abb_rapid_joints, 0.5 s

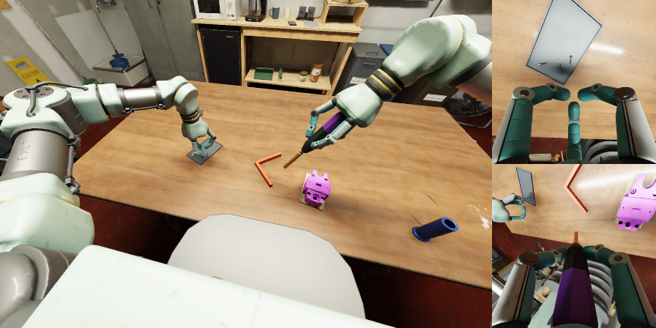R joints 96 42 -77 104 -91 97 -17, 451 -92 270, -13 50 -85, -63 -71 -32, 26, tips 0 -19 145, 20 12 146, -17 11 146. L joints 93 50 -102 96 -115 92 -33, 520 290 80, 2 -5 -100, 63 -78 5, 14, tips 0 15 133, 14 -7 133, -13 -7 132. Torso joints 294. Base. Camera 101 17 563, 61 14 -78, 22 -98 0
T_ROB_R: MoveAbsJ [96.2,41.5,-77.0,103.5,-91.1,97.3,-17.4], vmax, fine, tool0;
T_ROB_R: g_MoveTo 25.7;
T_ROB_R: Set_thumb [0.0,-19.4,145.5];
T_ROB_R: Set_index [19.9,11.6,145.9];
T_ROB_R: Set_middle [-17.1,10.7,145.8];
T_ROB_L: MoveAbsJ [92.9,50.0,-101.9,96.0,-115.4,92.1,-33.1], vmax, fine, tool0;
T_ROB_L: g_MoveTo 14.3;
T_ROB_L: Set_thumb [0.0,15.1,132.7];
T_ROB_L: Set_index [13.6,-7.2,132.7];
T_ROB_L: Set_middle [-13.0,-7.4,132.5];
Set_torso [294.0];
Set_base [0.0,0.0,0.0];

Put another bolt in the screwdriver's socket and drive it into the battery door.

T_ROB_R: MoveAbsJ [96.3,41.5,-77.0,103.5,-91.1,97.4,-17.4], vmax, fine, tool0;
T_ROB_R: g_MoveTo 10.7;
T_ROB_R: Set_thumb [2.0,2.6,133.5];
T_ROB_R: Set_index [-16.2,-9.3,117.9];
T_ROB_R: Set_middle [13.8,-1.4,125.8];
T_ROB_L: MoveAbsJ [93.1,48.8,-103.4,93.0,-117.1,94.1,-30.7], vmax, fine, tool0;
T_ROB_L: g_MoveTo 15.4;
T_ROB_L: Set_thumb [0.0,16.1,132.7];
T_ROB_L: Set_index [13.4,-8.2,132.7];
T_ROB_L: Set_middle [-13.3,-7.4,132.4];
Set_base [0.0,-0.1,0.0];
